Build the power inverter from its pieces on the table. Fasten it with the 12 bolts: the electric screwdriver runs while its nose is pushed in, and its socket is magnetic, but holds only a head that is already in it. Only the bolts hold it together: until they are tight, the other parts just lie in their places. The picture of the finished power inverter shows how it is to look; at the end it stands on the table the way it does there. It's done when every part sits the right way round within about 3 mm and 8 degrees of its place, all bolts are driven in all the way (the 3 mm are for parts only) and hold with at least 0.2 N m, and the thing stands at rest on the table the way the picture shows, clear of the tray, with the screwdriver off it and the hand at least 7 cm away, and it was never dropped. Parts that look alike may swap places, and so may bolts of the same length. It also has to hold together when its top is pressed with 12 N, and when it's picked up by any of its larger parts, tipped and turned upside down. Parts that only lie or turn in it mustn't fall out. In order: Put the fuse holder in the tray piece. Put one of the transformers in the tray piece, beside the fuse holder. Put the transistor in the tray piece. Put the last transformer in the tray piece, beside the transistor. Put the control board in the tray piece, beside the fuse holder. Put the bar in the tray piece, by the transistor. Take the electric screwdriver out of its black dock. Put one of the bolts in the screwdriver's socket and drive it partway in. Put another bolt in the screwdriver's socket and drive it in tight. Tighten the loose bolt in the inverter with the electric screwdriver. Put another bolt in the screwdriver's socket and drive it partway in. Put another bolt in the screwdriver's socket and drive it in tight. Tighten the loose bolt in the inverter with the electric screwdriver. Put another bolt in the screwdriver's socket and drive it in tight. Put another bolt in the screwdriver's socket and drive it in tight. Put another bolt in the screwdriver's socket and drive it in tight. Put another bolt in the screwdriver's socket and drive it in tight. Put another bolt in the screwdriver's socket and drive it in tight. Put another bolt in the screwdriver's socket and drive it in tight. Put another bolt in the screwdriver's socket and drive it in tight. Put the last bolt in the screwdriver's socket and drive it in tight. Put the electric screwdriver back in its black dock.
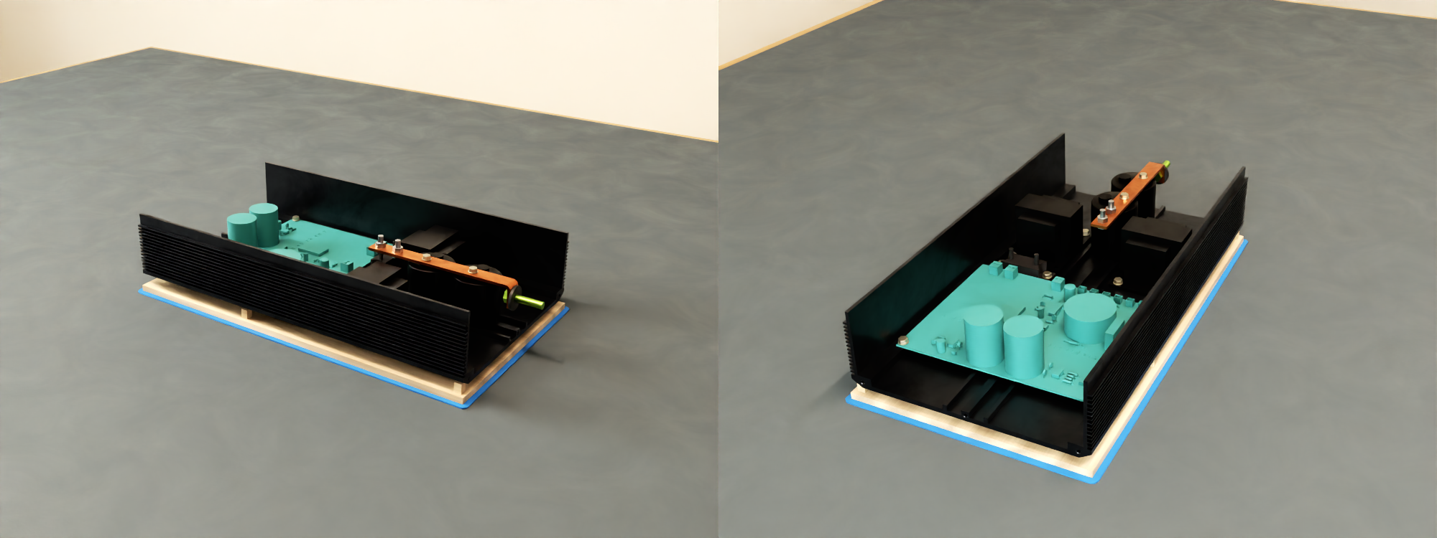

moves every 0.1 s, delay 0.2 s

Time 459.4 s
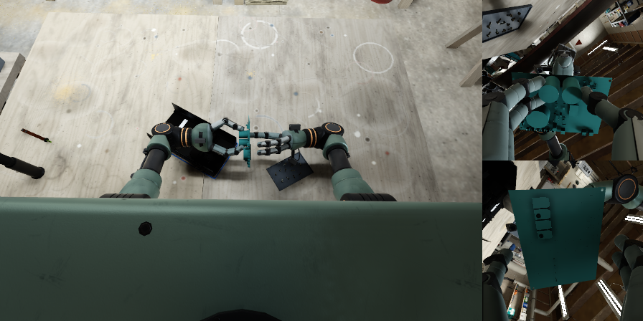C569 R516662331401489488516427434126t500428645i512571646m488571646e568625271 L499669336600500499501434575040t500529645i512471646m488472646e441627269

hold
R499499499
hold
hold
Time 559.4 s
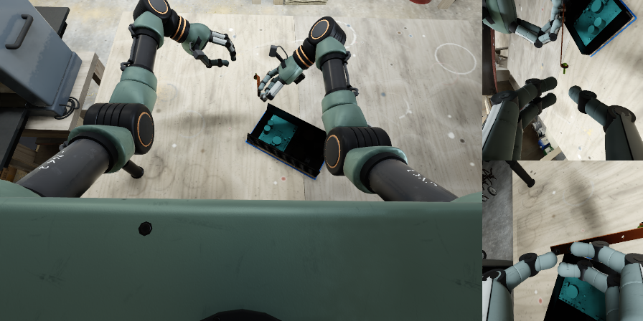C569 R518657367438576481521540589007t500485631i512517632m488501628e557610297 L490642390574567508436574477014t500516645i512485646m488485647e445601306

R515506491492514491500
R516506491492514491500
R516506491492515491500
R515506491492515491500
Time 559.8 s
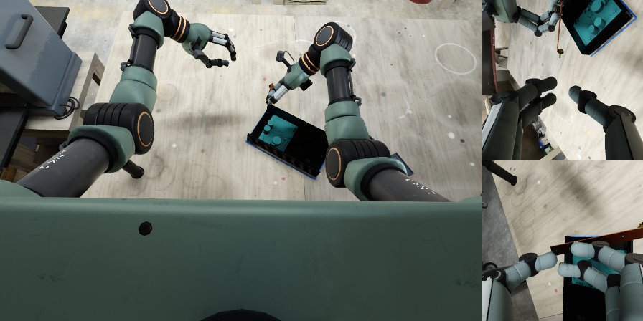C569 R525660364445582484545545577007t500485631i512517632m488501628e558614292 L490642390574567508436574477014t500516645i512485646m488485647e445601306

R515506491493515491500
R515506491494515491500
R515506491494515492500
R515506491494516492500
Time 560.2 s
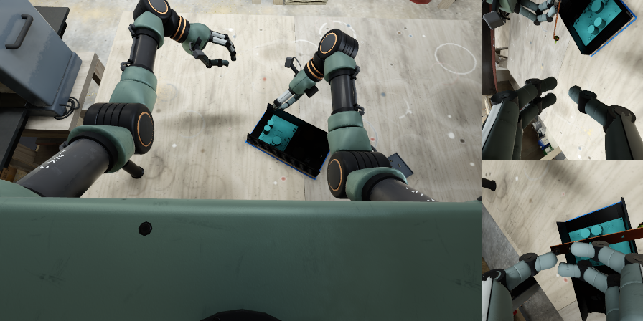C569 R532663360453587487567545559007t500485631i512517632m488501628e559617287 L490642390574567508436574477014t500516645i512485646m488485647e445601306

R515506491494516492500
R515506491495516492500i500488493
R515507492495516491500
R515506493495516492500
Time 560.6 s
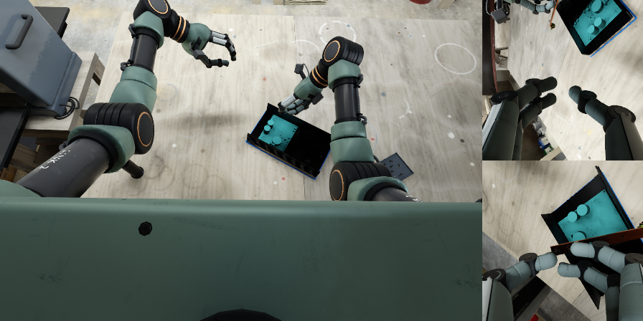C569 R539666357461591490584540536007t500485631i512517632m488501628e561620283 L490642390574567508436574477014t500516645i512485646m488485647e444601306

R515506492496516492500
R516506492496516492500
R516506491496516492500
R515507491497517492500
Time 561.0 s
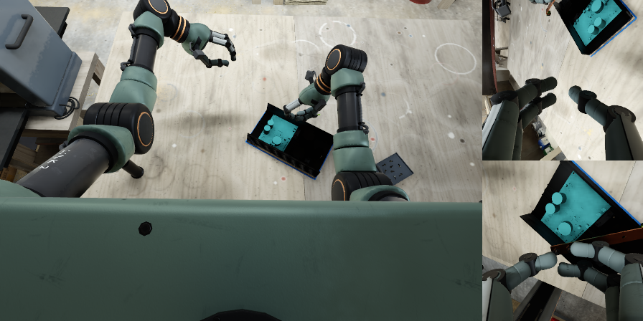C569 R546670354470595492594531512007t500485631i512517632m488501628e562622279 L490642390574567508436574477014t500516645i512485646m488485647e445601306

R514507491498517492500
R514506492498517493500
R514506492498517493500
R515506492499518493500
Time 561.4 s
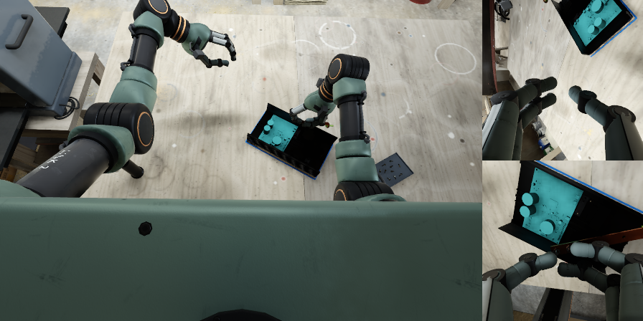C569 R553673351479598494597520486007t500485631i512517632m488501628e564625274 L490642390574567508436574477014t500516645i512485646m488485647e444601306

R515506491499517493500
R514505491499517493500
R514505492500518492500
R515505492500518492500
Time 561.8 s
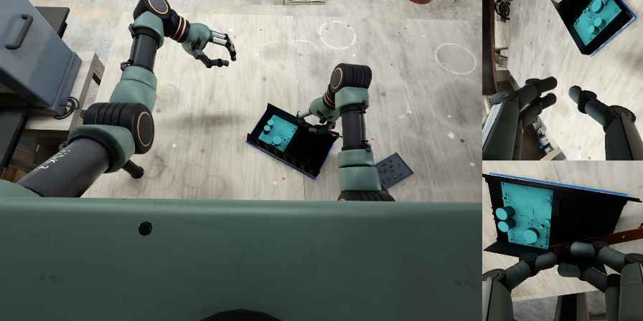C569 R559676347488599497591510461007t500485631i512517632m488501628e565626269 L490642390574567508436574477014t500516645i512485646m488485647e444601306

R514505492500516494500
R513505493501514495500
R509504495501510496500
R505502497500505497500
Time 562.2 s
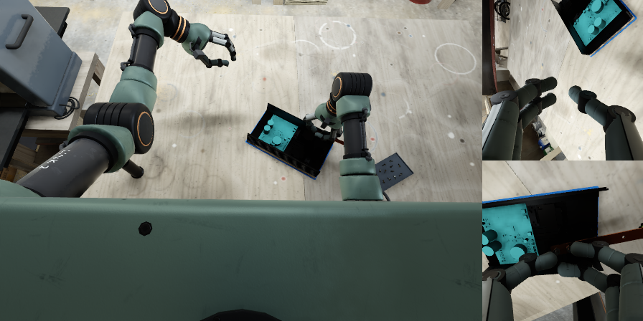C569 R566679345497600500579502439007t500485631i512517632m488501628e566628265 L490642390574567508436574477014t500516645i512485646m488485647e445601306

R502500498500503498500
hold
R499499499
hold
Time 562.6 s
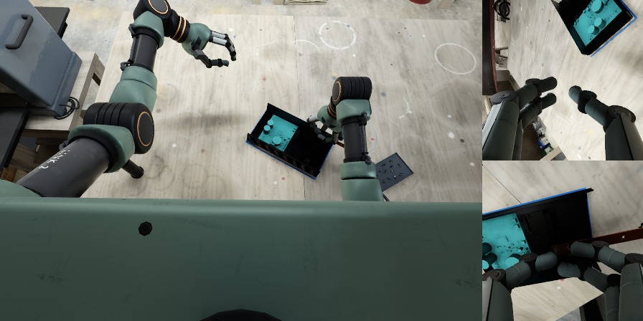C569 R567679344500600500576500435007t500485631i512517632m488501628e566628264 L490642391574567508436574477014t500516645i512485646m488485647e444601306

hold
R500499499 B500502500
B500510501
B500523502
B499530502
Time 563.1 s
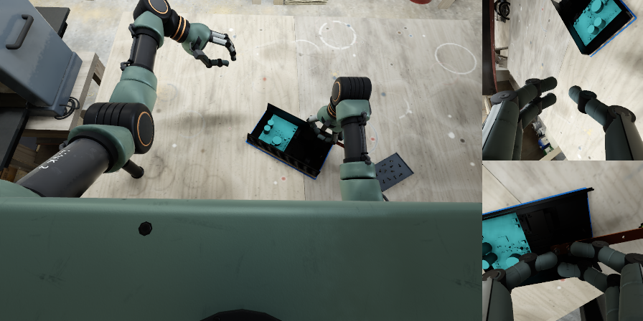C569 R566680344499600500576500435007t500485631i512517632m488501628e564628264 L490642391574567508436573477014t500516645i512485646m488485647e443601306

B499526502
B500512501
hold
hold
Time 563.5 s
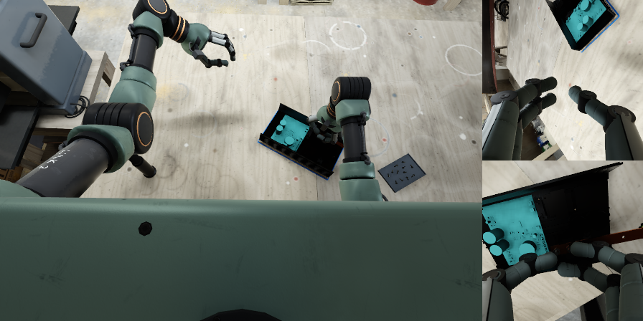C569 R569679344501600500576499435007t500485631i512517632m488501627e570628264 L492642391575566508437574477014t500516645i512485646m488485647e448601306

hold
hold
hold
hold
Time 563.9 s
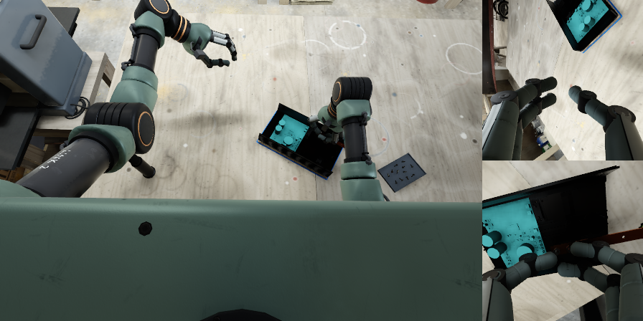C569 R566680344499600500576500435007t500485631i512517632m488501627e564628264 L490642390574567508436573477014t500516645i512485646m488485647e442601306

hold
hold
hold
hold
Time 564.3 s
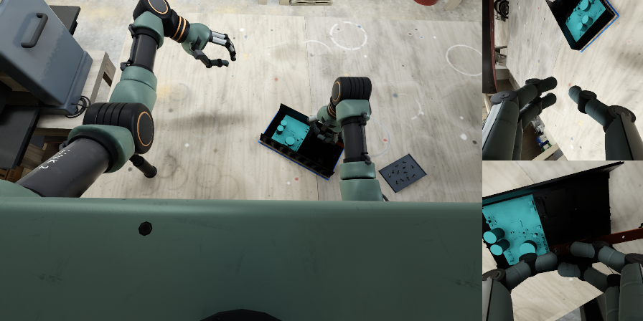C569 R567679344500600500576500435007t500485631i512517632m488501627e566628264 L490642391574567508436574477014t500516645i512485646m488485647e445601306

hold
L498499498
hold
hold
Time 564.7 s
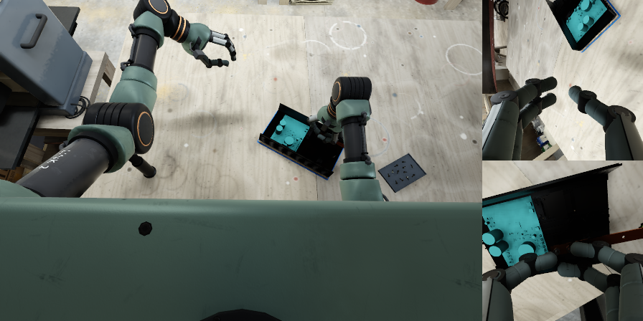C569 R567679344500600500576500435007t500485631i512517632m488501627e566628264 L490642390574567508436574477014t500516645i512485646m488485647e445601306

R500499499
hold
hold
hold
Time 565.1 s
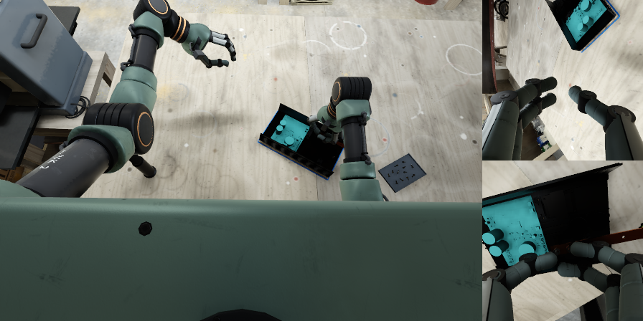C569 R567679344500600500576500435007t500485631i512517632m488501627e566628264 L490642390574567508436574477014t500516645i512485646m488485647e444601306

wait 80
Ri500489494
hold
hold
hold
hold
hold
hold
hold
hold
hold
hold
hold
hold
hold
hold
hold
hold
hold
R499502498
R498507498501500500500
R498515497
R498521497501500499500
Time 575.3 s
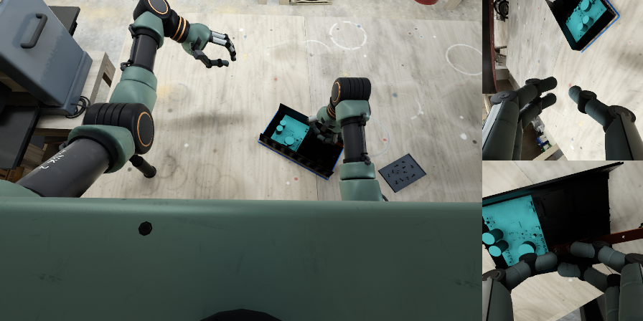C569 R567681344500600500576500435007t500485631i512517632m488501627e565628264 L490642390574567508436574477014t500516645i512485646m488485647e444601306

R499524497
R499523497
R499518498
R499513499
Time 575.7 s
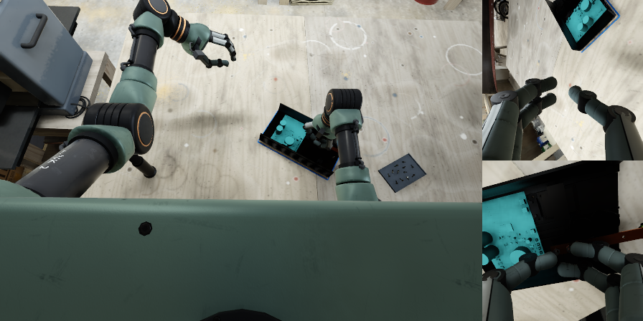C569 R566691343501600501576500435007t500485631i512517632m488501627e564628262 L490642390574567508436574477014t500516645i512485646m488485647e444601306

R500507500
R500503500
hold
hold
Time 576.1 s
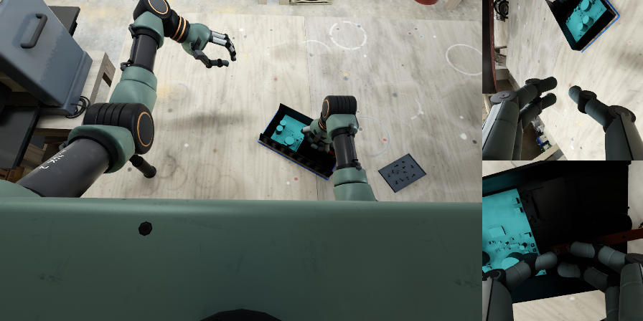C569 R566695343501600501576500435007t500485631i512517632m488501627e564628263 L490642390574567508436574477014t500516645i512485646m488485647e444601306

hold
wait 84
R499501499502500499500
R498503499504499497500
R498502499503499497500
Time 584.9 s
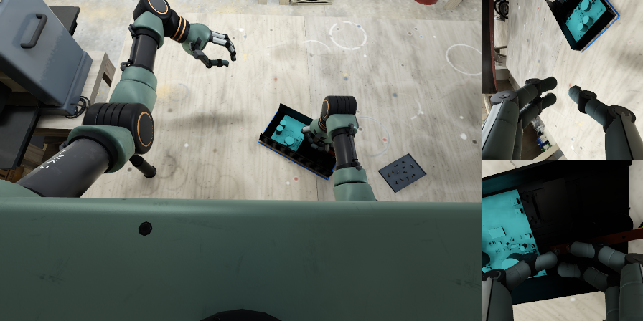C569 R566696343501600502576501435007t500485631i512517632m488501627e564628262 L490642390574567508436574477014t500516645i512485646m488485647e444601306

hold
hold
hold
hold
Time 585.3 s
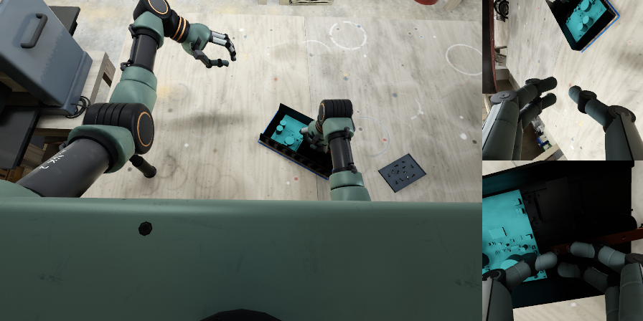C569 R566697344504600505576500435007t500485631i512517632m488501627e562629261 L490642390574567508436574477014t500516645i512485646m488485647e445601306

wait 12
Rt500507495
hold
hold
hold
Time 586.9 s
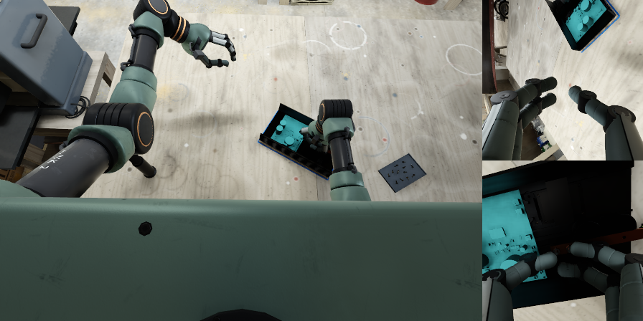C569 R566697343504600505576500435007t500485631i512517632m488501627e562629261 L490642390574567508436574477014t500516645i512485646m488485647e444601306

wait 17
Rt500504498i500494497
Rt500501500i500499500
Rt500499500i500501500m500501500
Rt500497500i500503500m500503500
Rt500495500i500505500m500505500
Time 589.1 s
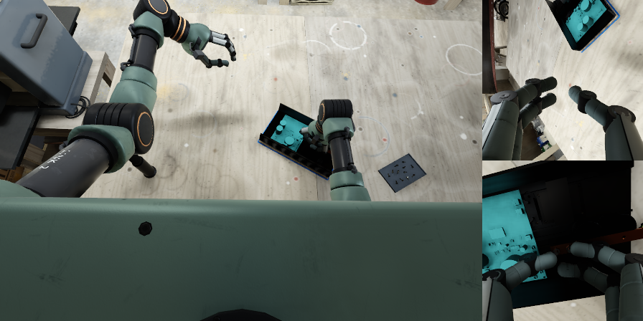C569 R566697343504600505576500435007t500485631i512517632m488501627e562629261 L490642390574567508436574477014t500516645i512485646m488485647e444601306

Rt500494499i500506499m500511501
Rt500497499i500502499m500513502
Rt500500499i500498499m500511502
Rm500507502
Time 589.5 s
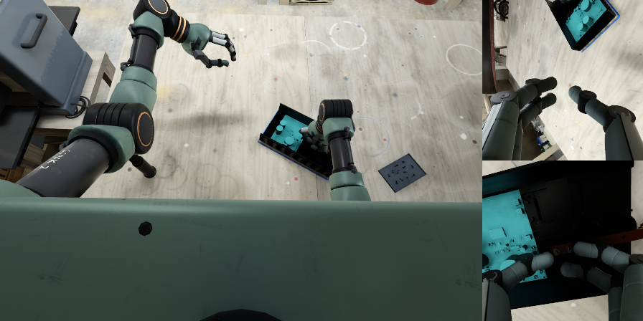C569 R566697343504600505576500435019t500479630i512522631m488509628e562629261 L490642390574567508436574477014t500516645i512485646m488485647e444601306

Ri500497500
R499497499
R499492499
R500484499
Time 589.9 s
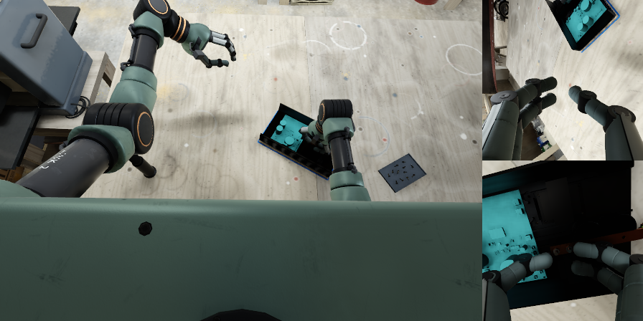C569 R566696343504600505576500435021t500480630i512519631m488518630e562629261 L490642390574567508436574477014t500516645i512485646m488485647e444601306

R500474500
R500467500
R500466499
R500473499
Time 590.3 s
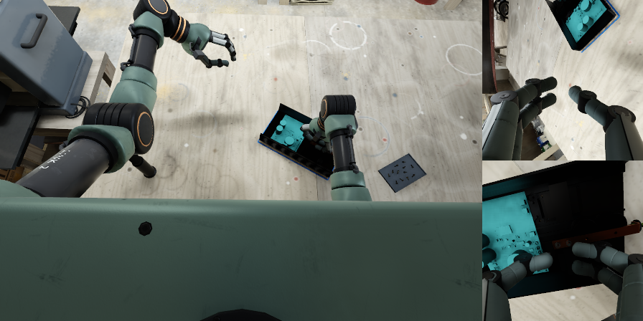C569 R565688344504600505576501435021t500480630i512519631m488518630e562629261 L490642390574567508436574477014t500516645i512485646m488485647e444601306

R500486499
hold
hold
hold
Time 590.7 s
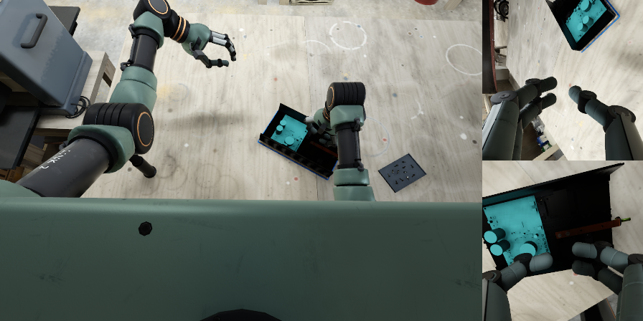C569 R565679344504600505576501435021t500480630i512519631m488518630e562629261 L490642390574567508436574477014t500516645i512485646m488485647e444601306

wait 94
L498499499499499500500t500506500i500494500m500494500
L492498498498497502500t500514500i500485500m500486500
L483498496495495504500t500520500i500480500m500480500
L470498493492491506500
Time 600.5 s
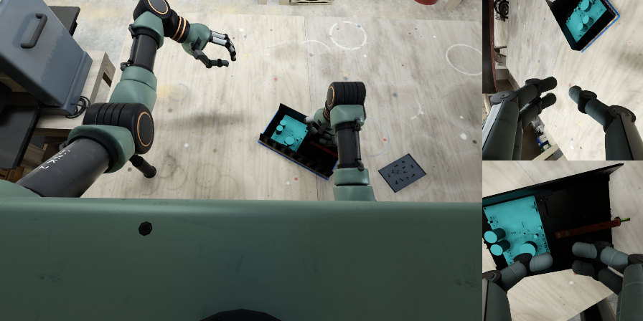C569 R565679344504600505576500435021t500480630i512519631m488518630e562629261 L490642391574567508436573475020t500519646i512482646m488482647e444602306

L459497492489487508500i500491500
L453498492487484510500
L451496492486483510500
L449496492487482510500
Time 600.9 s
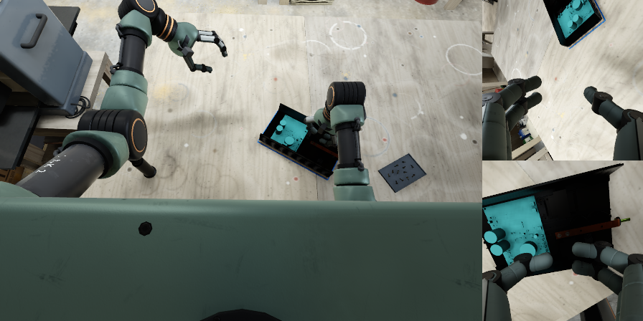C569 R565679344504600505576500435021t500480630i512519631m488518630e562629261 L475642388565575509435562456055t500537646i512465646m488465647e438605303

L447496492487481511500
L450497492488481510500
L452498491489480510500
L451498490489479511500
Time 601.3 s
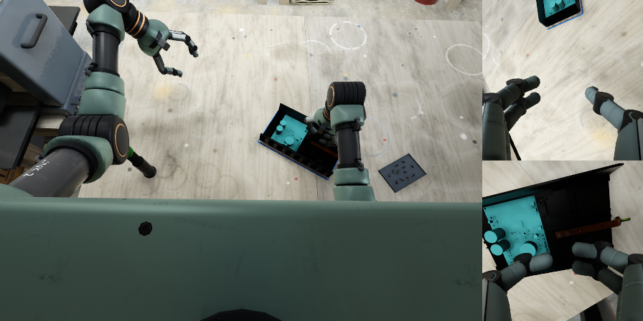C569 R566679344504600505576500435021t500480630i512519631m488518630e562629261 L453641385550586509443541429056t500537646i512464646m488464647e428605301

L451497490489478511500
L452497491490478510500
L452497492491478510500
L452497492492478511500
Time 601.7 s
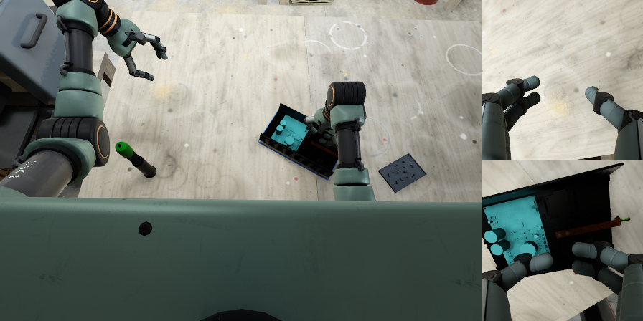C569 R566679344504600505576500435021t500480630i512519631m488518630e563629261 L431641382533594508466520408056t500537646i512464646m488464647e419604300

L451496493493477511500
L451496493494476511500
L452497492494476511500
L457498493495479510500
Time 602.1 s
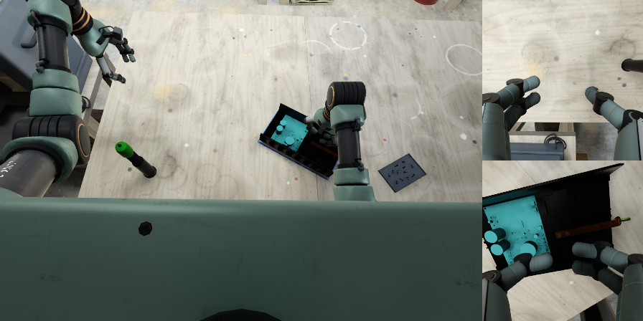C569 R566679344504600505576500435021t500480630i512519631m488518630e563629261 L409640379516599505497505400056t500537646i512464646m488464647e412601299

L463497495496482509500
L476498496498488506500
L486499497499493503500
hold
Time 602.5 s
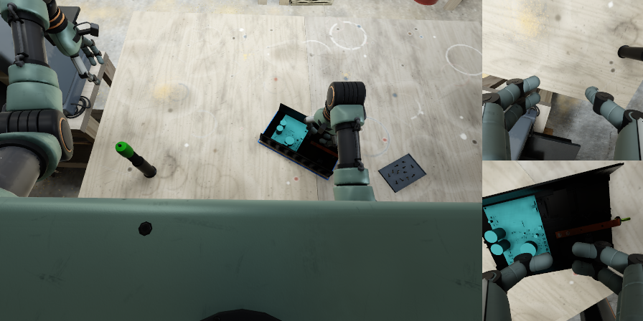C569 R566679344504600505576500435021t500480630i512519631m488518630e563629261 L391639377502600500527500404056t500537646i512464646m488464647e408597300

hold
L501499499500500501500
hold
hold
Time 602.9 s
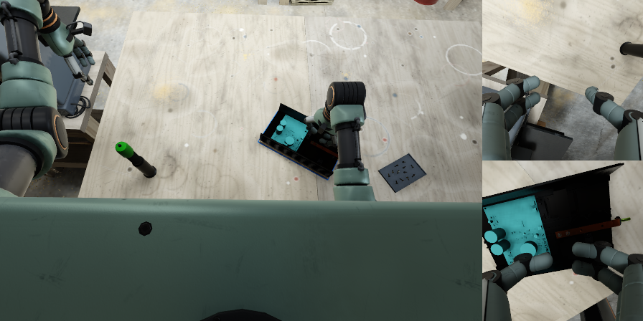C569 R566679344504600505576500435021t500480630i512519631m488518630e563629261 L388640376500600500530500405056t500537646i512464646m488464647e408597300

hold
B497499500
B490495500
B479488500
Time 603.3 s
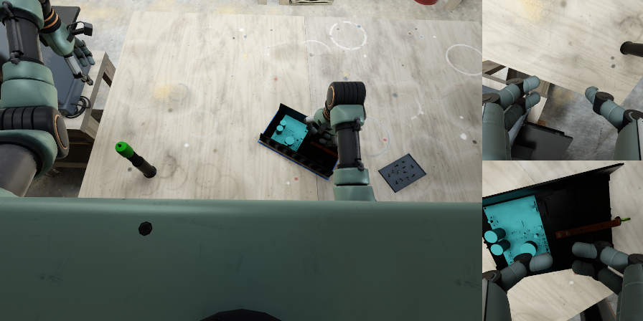C569 R566679343504600505576500435021t500480630i512519631m488518630e563629261 L388640376500600499530500405056t500537646i512464646m488464647e408597300

B467482500
R504498494501500500500 B458477500
R503498495 B451473500
L502497496 B447470500
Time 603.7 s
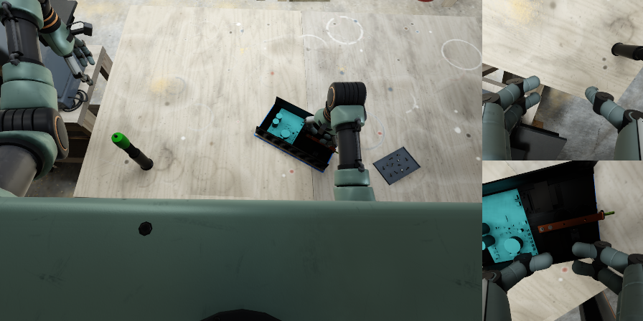C569 R566679342504600505576500435021t500480630i512519631m488518630e564629258 L389640375500600499530499405056t500537646i512464646m488464647e408597298

B444469499
B445470499
B449472500
B454474500
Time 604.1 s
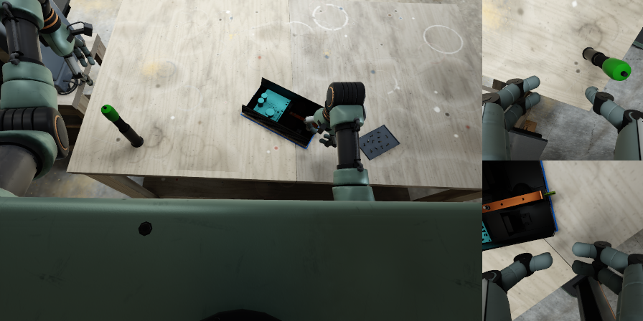C569 R565679344504600505576500435021t500480630i512519631m488518630e562629261 L388640376500600500530500405056t500537646i512464646m488464647e407597300

B461478500
B470484500
B482490500
B493496500
